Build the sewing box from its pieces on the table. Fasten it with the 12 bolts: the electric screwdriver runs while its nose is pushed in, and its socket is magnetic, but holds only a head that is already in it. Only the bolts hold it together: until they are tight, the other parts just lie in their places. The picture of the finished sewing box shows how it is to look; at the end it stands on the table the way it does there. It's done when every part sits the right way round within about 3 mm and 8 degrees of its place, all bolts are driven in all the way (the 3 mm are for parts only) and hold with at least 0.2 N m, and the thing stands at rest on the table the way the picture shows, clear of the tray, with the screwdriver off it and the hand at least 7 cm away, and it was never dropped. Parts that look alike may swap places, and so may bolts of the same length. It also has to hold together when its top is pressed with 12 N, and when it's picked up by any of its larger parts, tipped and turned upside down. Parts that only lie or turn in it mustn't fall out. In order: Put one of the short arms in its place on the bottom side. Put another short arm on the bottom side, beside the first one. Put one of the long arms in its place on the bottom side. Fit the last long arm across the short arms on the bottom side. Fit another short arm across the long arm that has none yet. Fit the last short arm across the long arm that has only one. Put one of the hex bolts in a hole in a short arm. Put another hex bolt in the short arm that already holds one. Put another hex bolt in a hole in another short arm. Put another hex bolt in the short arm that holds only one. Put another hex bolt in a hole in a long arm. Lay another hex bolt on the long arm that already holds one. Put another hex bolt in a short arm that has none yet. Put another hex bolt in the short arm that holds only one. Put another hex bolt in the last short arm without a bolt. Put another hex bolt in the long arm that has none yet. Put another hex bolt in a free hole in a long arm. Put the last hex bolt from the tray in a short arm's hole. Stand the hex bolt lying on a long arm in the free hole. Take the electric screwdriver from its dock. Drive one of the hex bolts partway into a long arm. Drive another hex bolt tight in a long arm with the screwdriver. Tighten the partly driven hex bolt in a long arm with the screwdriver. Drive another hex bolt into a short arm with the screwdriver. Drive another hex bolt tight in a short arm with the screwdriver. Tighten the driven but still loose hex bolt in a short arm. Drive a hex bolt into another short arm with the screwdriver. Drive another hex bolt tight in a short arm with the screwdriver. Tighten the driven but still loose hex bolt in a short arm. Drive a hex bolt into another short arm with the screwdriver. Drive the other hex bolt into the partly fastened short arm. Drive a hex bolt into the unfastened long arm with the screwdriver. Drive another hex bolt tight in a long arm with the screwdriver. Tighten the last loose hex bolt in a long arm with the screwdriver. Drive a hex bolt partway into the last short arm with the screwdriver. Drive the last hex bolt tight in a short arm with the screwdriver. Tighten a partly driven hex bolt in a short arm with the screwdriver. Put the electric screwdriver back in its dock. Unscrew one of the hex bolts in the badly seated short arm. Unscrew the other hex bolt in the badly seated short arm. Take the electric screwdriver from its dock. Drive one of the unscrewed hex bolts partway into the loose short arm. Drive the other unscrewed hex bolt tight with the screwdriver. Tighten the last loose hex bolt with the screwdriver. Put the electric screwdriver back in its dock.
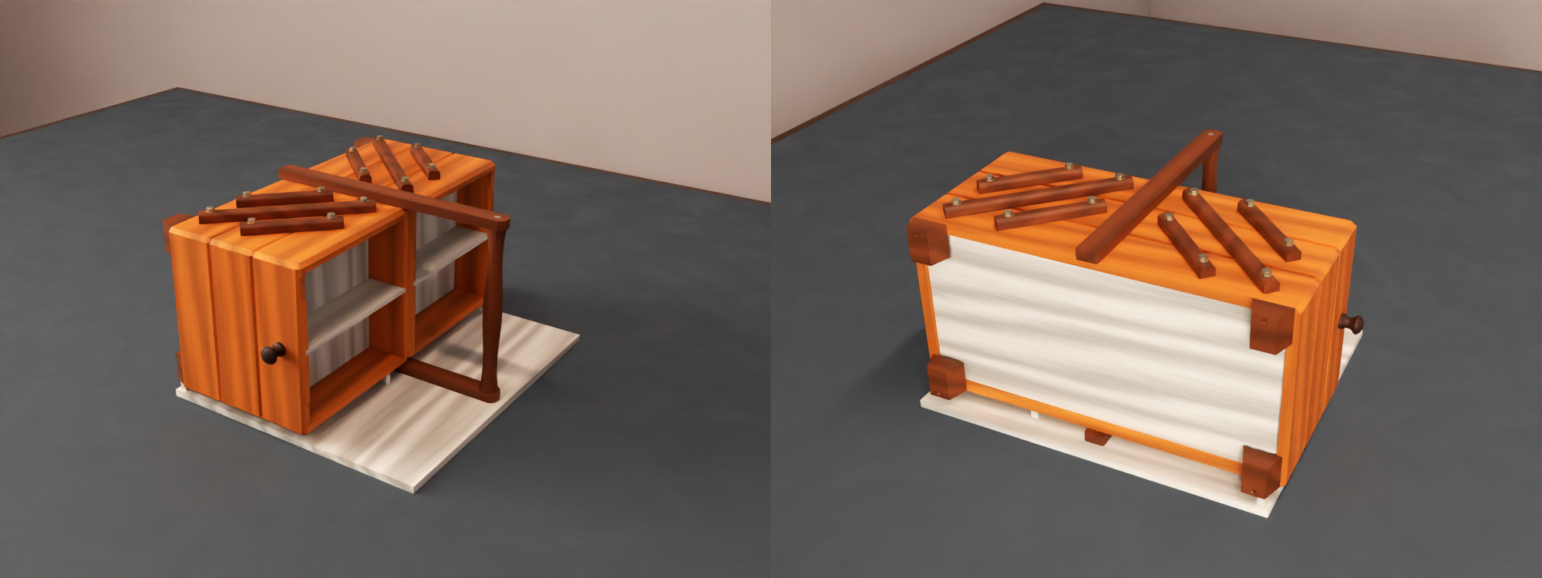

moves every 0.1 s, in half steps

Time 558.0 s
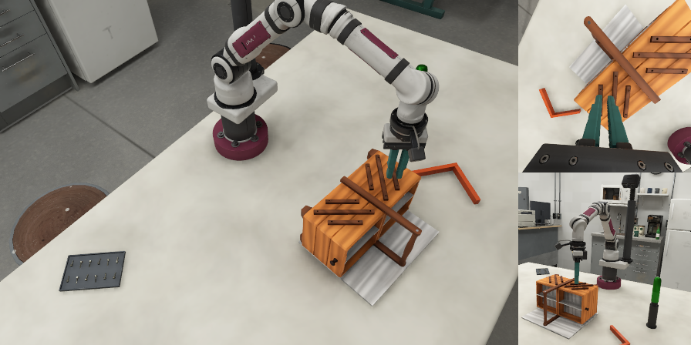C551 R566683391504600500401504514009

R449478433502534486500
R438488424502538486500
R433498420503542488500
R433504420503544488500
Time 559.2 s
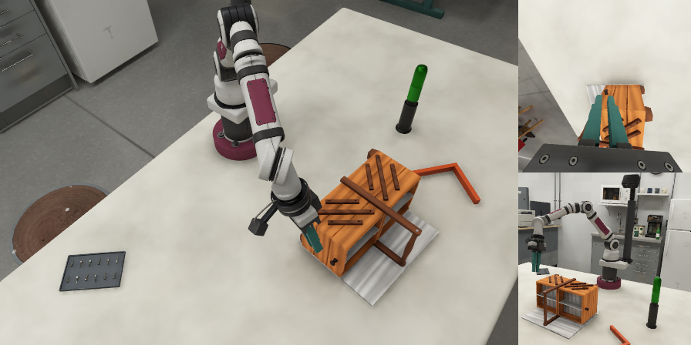C551 R516686349531595491456522587009

R404518459502542489500
R401518463501542492500
R401518465501544492500
R402514470501544492500
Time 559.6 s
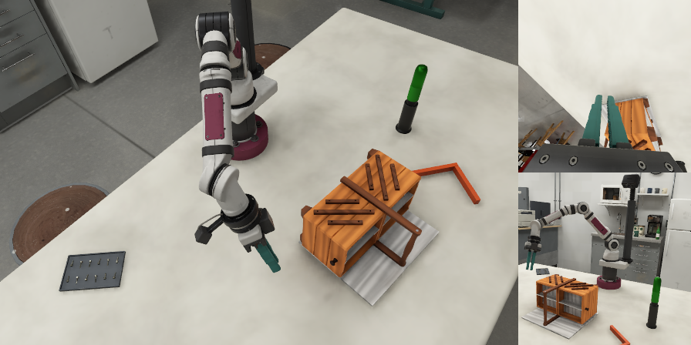C551 R498689342535592484484523596009

R401516475502542489500
R399520479502542489500
R397522481501542492500
R397520481501542492500
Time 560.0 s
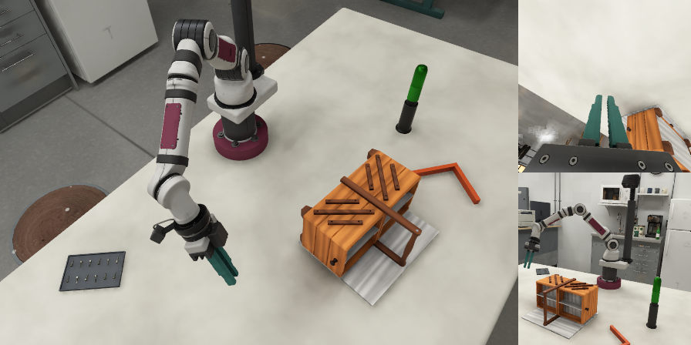C551 R473693337536589473520521596009

R396520486501542492500
R398520492501540492500
R396520499500540493500
R393520506499542491500
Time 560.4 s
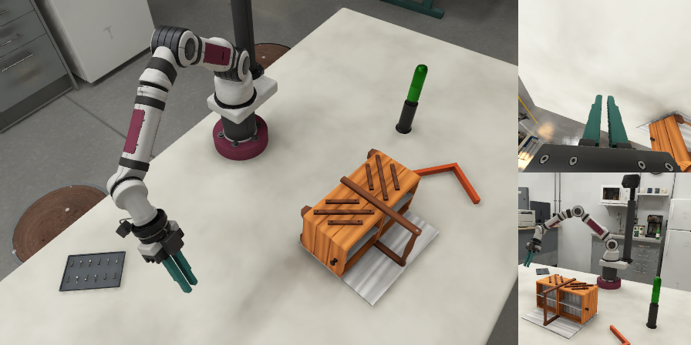C551 R451698336533587463549518585009

R392522511499542491500
R393524513501542492500
R394524517501540492500
R396524521500540493500
